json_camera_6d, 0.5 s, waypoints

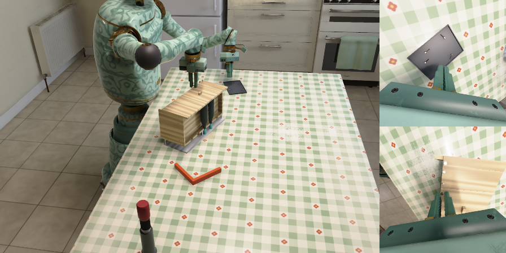R 17 -186 1722, 4 84 54, 96 12 -26, 9. L 214 -276 2088, 3 98 20, -67 17 -72, 2. Base. Camera 1723, -4 -84 -54
{"right": {"position": [0.017, -0.186, 1.722], "rotation": [0.282, -0.525, 0.803, 0.959, 0.123, -0.257], "gripper": 0.009}, "left": {"position": [0.214, -0.276, 2.088], "rotation": [0.739, 0.112, -0.664, -0.673, 0.166, -0.721], "gripper": 0.002}, "base": [0.000, 0.000, 0.000]}

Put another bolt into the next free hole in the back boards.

{"right": {"position": [0.017, -0.186, 1.722], "rotation": [0.283, -0.525, 0.803, 0.958, 0.123, -0.258], "gripper": 0.010}, "left": {"position": [0.183, -0.294, 2.038], "rotation": [0.992, 0.116, 0.054, 0.066, -0.099, -0.993], "gripper": 0.000}, "base": [0.000, 0.000, 0.000]}
